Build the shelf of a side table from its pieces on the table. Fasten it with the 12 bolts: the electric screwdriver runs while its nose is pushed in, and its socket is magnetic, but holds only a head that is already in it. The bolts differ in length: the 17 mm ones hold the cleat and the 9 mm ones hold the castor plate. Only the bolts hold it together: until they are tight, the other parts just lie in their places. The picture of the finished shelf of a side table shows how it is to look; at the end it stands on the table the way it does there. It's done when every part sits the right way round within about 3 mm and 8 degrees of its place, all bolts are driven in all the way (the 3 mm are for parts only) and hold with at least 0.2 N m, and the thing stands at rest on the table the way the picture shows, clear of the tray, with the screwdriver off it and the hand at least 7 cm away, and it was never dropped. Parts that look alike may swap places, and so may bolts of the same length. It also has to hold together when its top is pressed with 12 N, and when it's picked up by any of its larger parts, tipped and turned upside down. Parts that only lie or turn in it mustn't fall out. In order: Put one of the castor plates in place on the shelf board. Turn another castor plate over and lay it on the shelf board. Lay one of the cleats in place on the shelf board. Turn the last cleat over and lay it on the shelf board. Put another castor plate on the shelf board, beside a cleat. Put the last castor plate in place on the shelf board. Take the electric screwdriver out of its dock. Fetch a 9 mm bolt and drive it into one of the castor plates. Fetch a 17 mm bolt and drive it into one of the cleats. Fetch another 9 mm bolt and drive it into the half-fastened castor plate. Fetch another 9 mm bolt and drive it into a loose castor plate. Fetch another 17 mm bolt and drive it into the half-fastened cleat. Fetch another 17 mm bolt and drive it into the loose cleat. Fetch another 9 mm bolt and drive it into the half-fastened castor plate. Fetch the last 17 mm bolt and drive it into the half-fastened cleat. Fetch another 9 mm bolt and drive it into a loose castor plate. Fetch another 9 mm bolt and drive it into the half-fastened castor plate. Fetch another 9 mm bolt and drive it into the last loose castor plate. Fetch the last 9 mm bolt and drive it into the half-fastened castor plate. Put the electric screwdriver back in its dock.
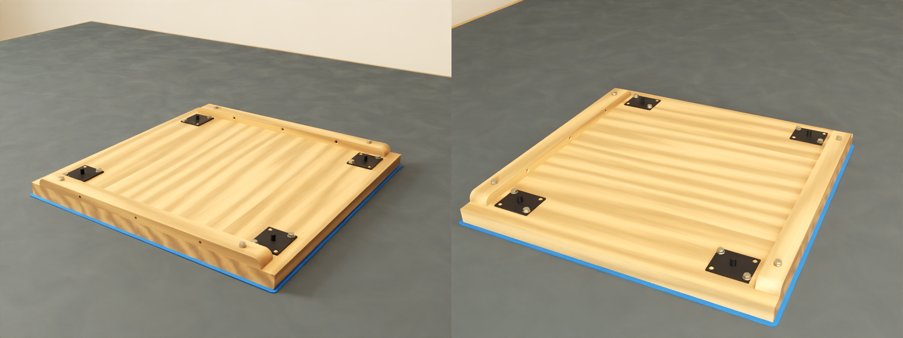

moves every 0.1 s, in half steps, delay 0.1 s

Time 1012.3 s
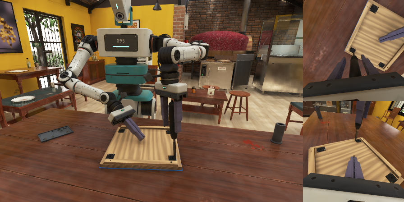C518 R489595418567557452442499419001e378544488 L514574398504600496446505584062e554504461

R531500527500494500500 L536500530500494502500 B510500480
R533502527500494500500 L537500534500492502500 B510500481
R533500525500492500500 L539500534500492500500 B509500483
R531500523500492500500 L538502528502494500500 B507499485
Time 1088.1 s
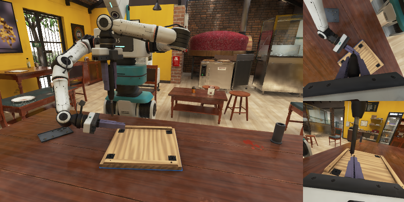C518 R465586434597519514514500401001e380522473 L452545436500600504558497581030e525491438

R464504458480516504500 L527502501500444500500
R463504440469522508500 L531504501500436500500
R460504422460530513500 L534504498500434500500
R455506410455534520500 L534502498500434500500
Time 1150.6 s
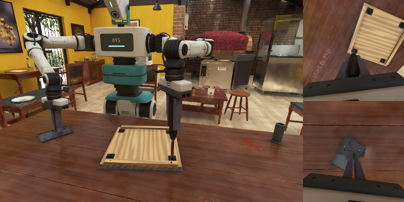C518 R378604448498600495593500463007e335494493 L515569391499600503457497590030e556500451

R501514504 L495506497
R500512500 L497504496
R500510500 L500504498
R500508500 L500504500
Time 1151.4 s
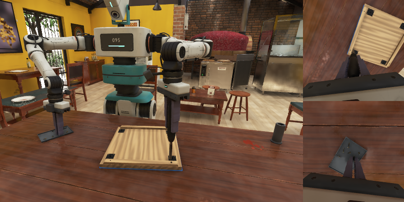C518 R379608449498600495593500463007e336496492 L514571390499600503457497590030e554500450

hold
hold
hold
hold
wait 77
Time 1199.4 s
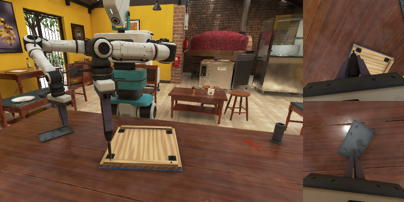C518 R377603457502600506410499544006e329496501 L457569388498600503457497590030e512504437

R494516491 L500506500
R495516495
R497514496 L500504498
R500512498
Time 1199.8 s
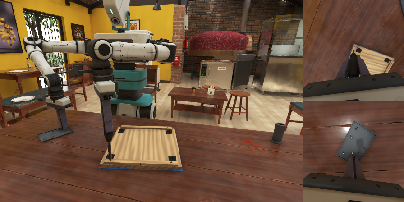C518 R376607456502600506410499543006e330498500 L457569388498600503457497590030e511504437

R500508500 L501502496
R500504500 L504502497
R500504500500500500494 L502502500
L503500504
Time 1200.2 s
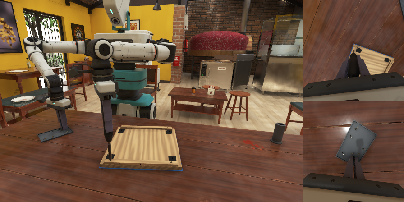C518 R376608455502600506410499543006e330499499 L457569388498600503457496590030e511504437

L499500504
L496500503
L496500501
L495502497
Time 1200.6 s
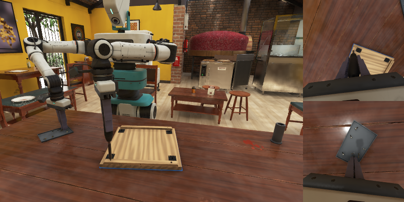C518 R376608455502600505410499543001e330499499 L457569388498600502457497590030e512504437

L497502494
L499502494
L502502498
L502506500
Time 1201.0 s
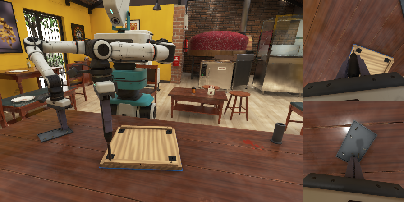C518 R376608455502600505410499543001e330499499 L456569388498600503457496590030e510504437

L502510500
L504512497
L504514497
L502514500
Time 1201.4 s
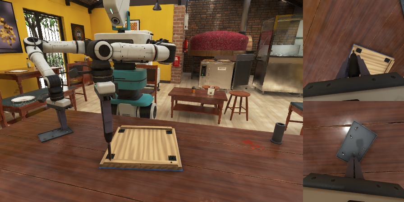C518 R376608455502600505410500543001e330499499 L456570388498600503457496590030e511505437

hold
hold
L502512498
hold
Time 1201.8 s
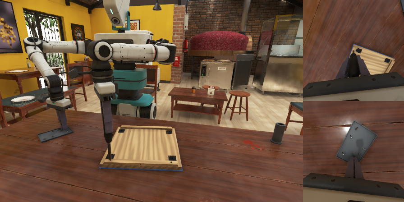C518 R376608455502600505410500543001e330499499 L456570388498600503457497590030e511505437

hold
L502510500
L504510499
hold
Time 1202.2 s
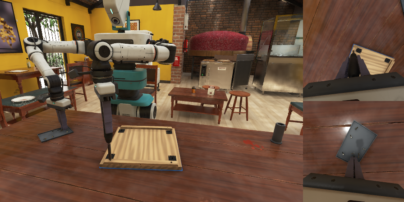C518 R376608455502600505410500543001e330499499 L456570388498600503457497590030e511505437

L504512499
L502512500
hold
hold
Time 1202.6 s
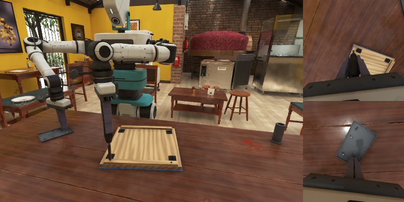C518 R376608455502600505410500543001e330499499 L456570388498600503457497590030e512505437

hold
L502512500
hold
hold
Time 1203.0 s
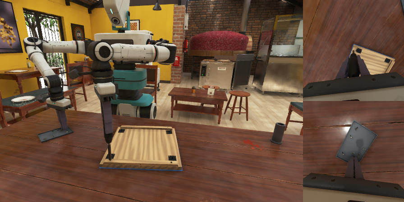C518 R376608455502600505410500543001e330499499 L456571388498600503457497590030e512505437

hold
L502512498
hold
hold
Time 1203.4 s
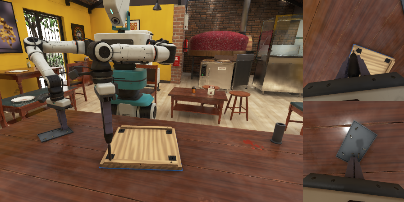C518 R376608455502600505410500543001e330499499 L456571388498600503457496590030e511505437

hold
hold
hold
hold
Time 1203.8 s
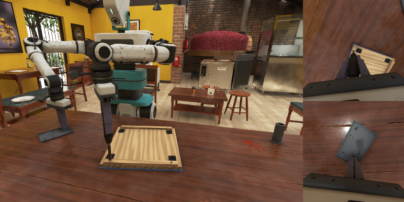C518 R376608455502600505410500543001e330499499 L456571388498600503457496590030e511505437

hold
R500498500
R500492500 L500512498
R507480495499496496500
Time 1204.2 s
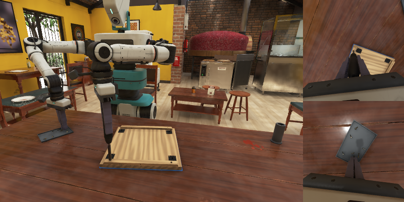C518 R376607455502600505410499543001e330499499 L456571388498600503457496590030e511505437

R515470493501490492500 L500510500
R529464491499480486500
R544460486498468478500
R560462483497458470500
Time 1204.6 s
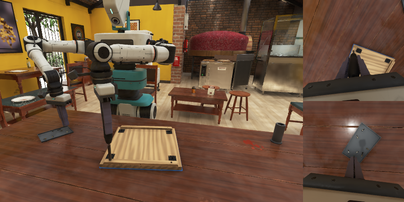C518 R381600454510599505406507532001e329497501 L456571388498600503457497590030e511505437

R570468481494450465500
R576468480489448461500 L500512500
R580466482486448458500
R580466480482448458500 L502510500
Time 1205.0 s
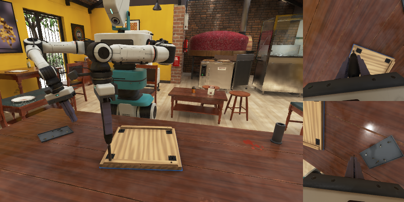C518 R399592450534594508406534494001e329500501 L456571388498600503457497590030e511505437

R577468476478450459500
R576472472474452458500
R574476472472454458500 L500510498
R572486473468458457500
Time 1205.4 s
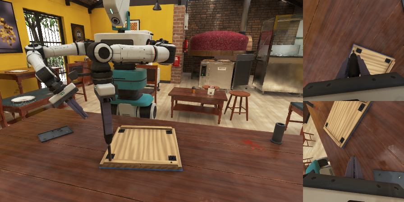C518 R417584445558580511431556454001e331508498 L456571388498600503457497590030e511506437

R572496473464460458500 L500510500
R572506473462462458500
R574512470460466456500 L500512500
R574518470456470457500
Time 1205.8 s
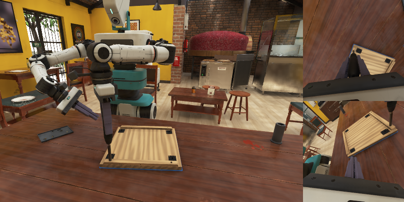C518 R434582441578561513470556423001e337522494 L456572388498600503457497590030e511506437

R572520473454472458500
R570518473452476458500 L500508500
R570518473452480458500
R569514477455484463500 L500510498
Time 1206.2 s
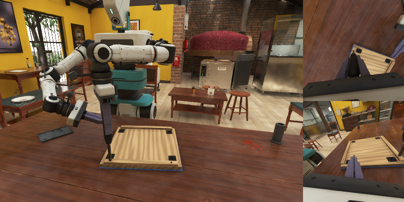C518 R449584436592537514503529404001e351540492 L456572388499600503457497590030e511506437

R568510484462490468500
R561508489472494479500
R550504495481496487500
R534500498491498494500
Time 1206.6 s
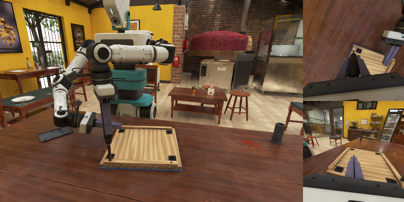C518 R463586435597519514514502401001e368550489 L456572388499600503457497590030e510506437

R520500500 L500512500
R510502500
hold
hold
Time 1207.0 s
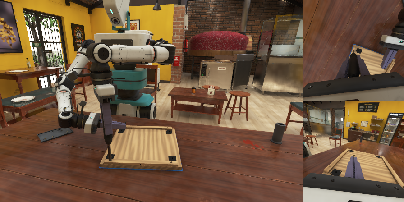C518 R467586435597518514514499401001e372551489 L456572388499600503457497590030e511506437

L500512502
hold
hold
hold
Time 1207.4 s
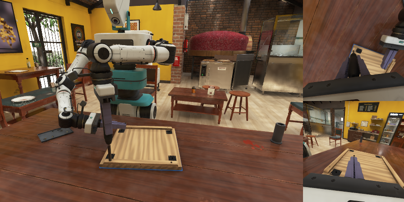C518 R467586435597518514514500401001e372551489 L456572388499600502457497590030e511506437

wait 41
L500510500
L500504500
L500496502
L501484506
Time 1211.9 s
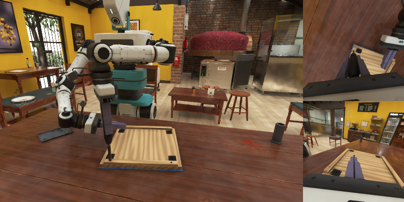C518 R467586435597518514514500401001e372551489 L456571388499600503457497590030e511505437

L502470514
L506452533
L507448550
L514456567502500500500
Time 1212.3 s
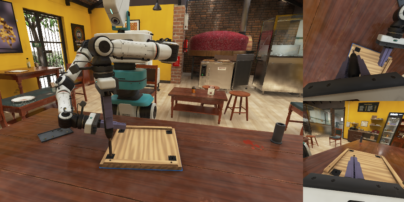C518 R467586435597518514514500401001e372551489 L457566392498600502457497590030e515503437

R500500500 L520462580
L520462590
L519460596
L517460596e545482512
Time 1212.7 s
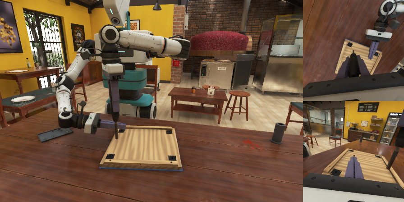C518 R467586435597518514514500401001e372551489 L460557408498600502457497590030e528501438

L514462591e539464513
L513470581
L510482567
L509496547
